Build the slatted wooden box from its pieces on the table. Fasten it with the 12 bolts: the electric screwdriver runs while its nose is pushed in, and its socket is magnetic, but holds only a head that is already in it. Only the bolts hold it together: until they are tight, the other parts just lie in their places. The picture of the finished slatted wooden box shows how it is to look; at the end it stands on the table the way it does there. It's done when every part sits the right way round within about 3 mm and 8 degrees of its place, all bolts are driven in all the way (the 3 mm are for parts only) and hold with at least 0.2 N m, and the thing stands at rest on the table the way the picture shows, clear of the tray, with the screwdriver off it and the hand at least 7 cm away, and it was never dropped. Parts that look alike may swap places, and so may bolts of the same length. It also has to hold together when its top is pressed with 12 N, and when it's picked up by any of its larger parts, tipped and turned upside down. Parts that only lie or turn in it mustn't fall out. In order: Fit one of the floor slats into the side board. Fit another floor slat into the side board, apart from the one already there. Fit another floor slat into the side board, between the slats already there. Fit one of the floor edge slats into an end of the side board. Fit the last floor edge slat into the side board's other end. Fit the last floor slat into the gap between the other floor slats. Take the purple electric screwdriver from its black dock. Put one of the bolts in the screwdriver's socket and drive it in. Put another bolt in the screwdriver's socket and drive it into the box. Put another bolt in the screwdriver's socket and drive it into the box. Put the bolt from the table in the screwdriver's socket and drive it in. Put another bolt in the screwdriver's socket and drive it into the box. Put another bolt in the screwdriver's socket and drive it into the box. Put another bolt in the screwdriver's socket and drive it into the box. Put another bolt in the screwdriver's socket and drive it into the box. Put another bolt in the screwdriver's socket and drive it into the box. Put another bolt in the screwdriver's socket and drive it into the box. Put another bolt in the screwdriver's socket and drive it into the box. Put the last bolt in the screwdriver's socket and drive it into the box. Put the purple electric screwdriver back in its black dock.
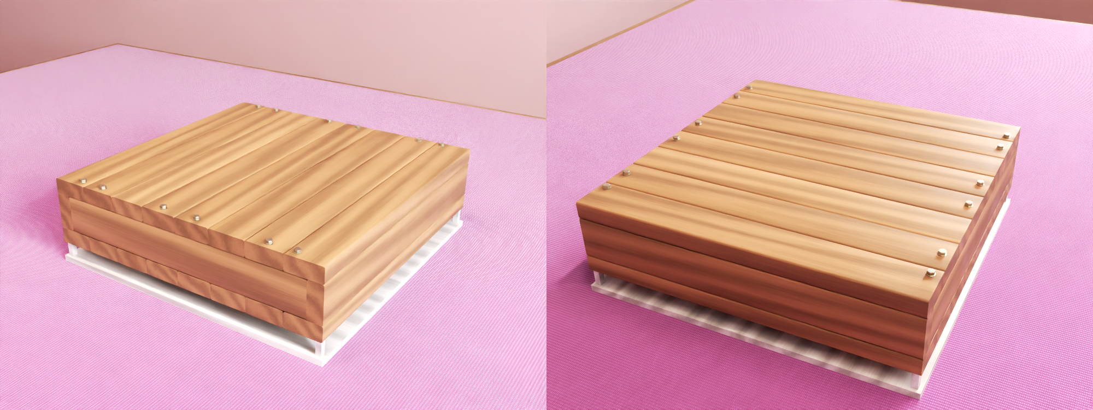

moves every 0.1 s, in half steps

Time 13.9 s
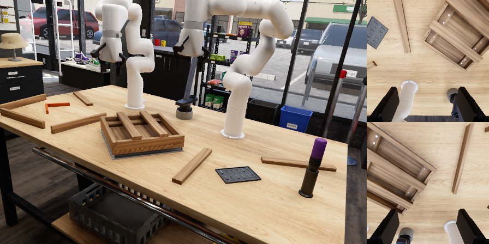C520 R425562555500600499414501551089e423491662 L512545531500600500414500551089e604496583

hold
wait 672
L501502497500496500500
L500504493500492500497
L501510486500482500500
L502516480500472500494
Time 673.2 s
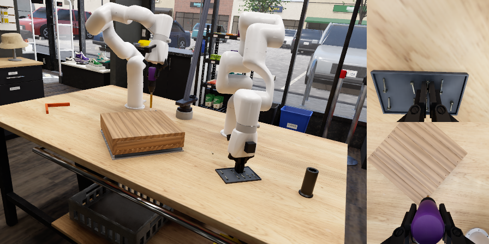C520 R469562577486593465408501540036e387507653 L567627479500600498594500534005e577494552

R500510500e497504495
R501510502
R499508503
hold
hold
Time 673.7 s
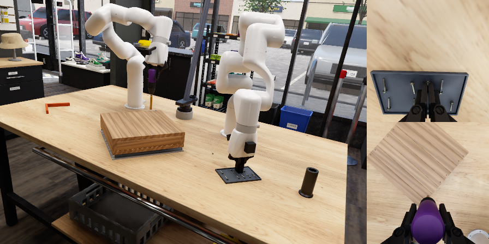C520 R469565577486593465408501540036e387508653 L567627479501600499594500534002e577494552

hold
hold
hold
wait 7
R500498500
L500498500
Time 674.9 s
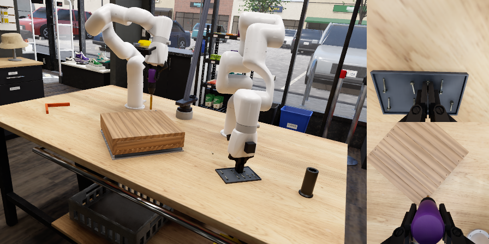C520 R469565577486593465408501540036e387508653 L567627479501600498594500534002e577494552

R500502500 L499492498
R500506500 L497480499499498503500
R500508500 L495468503501496506500
R500512500 L490456511507494512500
R500514500 L482446520513490518500
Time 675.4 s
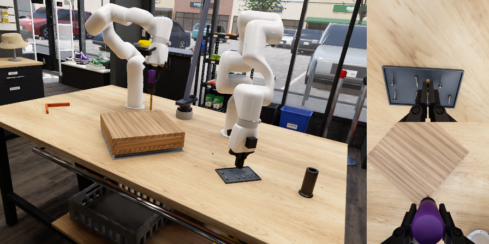C520 R469566577486593466408501540036e387508653 L566621480497600500593503536002e576492558

R499514498 L473440533517484527500
R500512500 L459440548525478537500
L449448562530476542500
L440454571534474547500
L438464580538474547500
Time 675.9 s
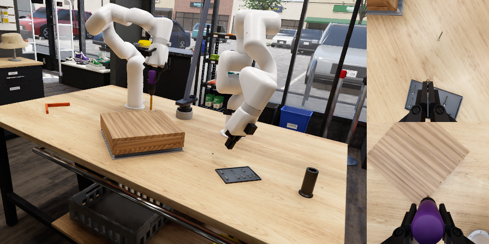C520 R469566577485593466408501540036e387507653 L555607493465592516581521555002e575490570

L433468583541474548500
R500512500 L432470581542478547500
L434476584545480547500
L438480582548482544500
R498510501 L438480582549482543500
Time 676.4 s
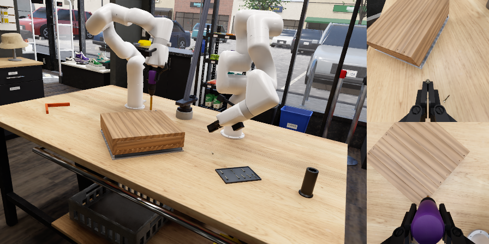C520 R469566577485593466408500540036e388507653 L538600514429561535558523578002e576490571

L438478582549486543500
R500510500 L438478580548488541500
L445482571545492536500
L456488559538494528500
L468492543527496521500
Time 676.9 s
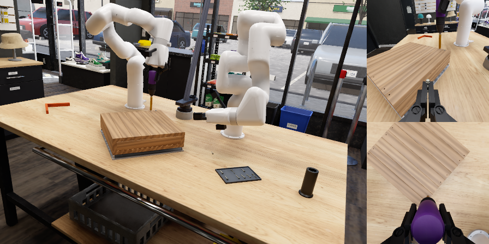C520 R469567577485593466408500540036e388507653 L524595532412519543545505589002e578492560

L478494532518498515500
L487496517512498509500
R499510503
R499512503
hold
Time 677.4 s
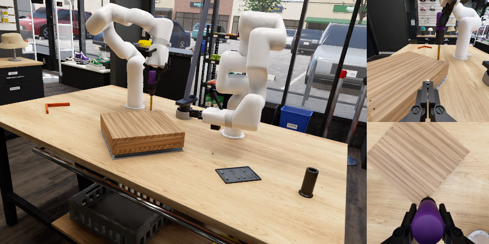C520 R469567577485593466408500540036e388507653 L520594537410508543543500590002e578493555

hold
R498510501
hold
R497510502
hold
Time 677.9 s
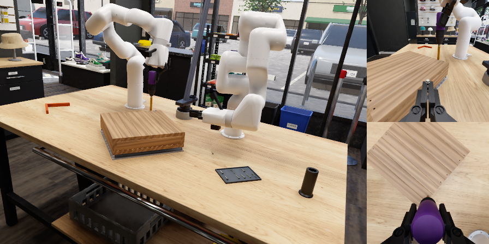C520 R469567577485593466408500540036e388507653 L520594537410508543543500590002e578493555

hold
hold
hold
R500512500
hold
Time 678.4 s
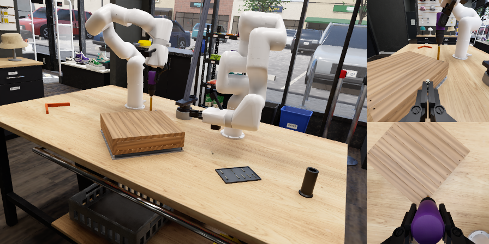C520 R469567577486593466408501540036e387507653 L520594537410508543543500590002e578493555

hold
R499510503
hold
hold
R498510501
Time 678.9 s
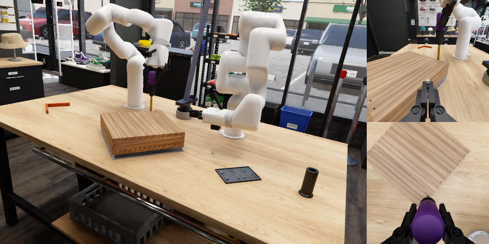C520 R469567577485593465408500540036e388507653 L520594537410508543543500590002e578493555

hold
hold
R498510501
hold
hold
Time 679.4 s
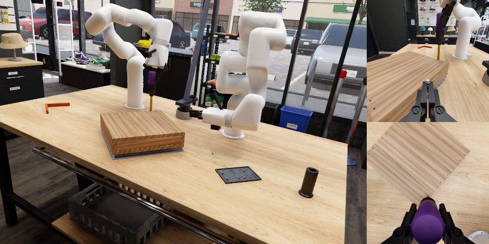C520 R469567577485593466408501540036e387507653 L520594537410508543543500590002e578493555

hold
hold
hold
hold
hold
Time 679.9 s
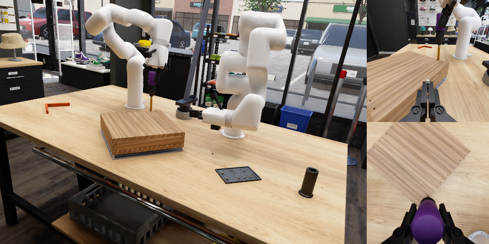C520 R469567577486593465408501540036e387507653 L520594537410508543543500590002e578493555

hold
hold
hold
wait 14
R498506501
R498502501
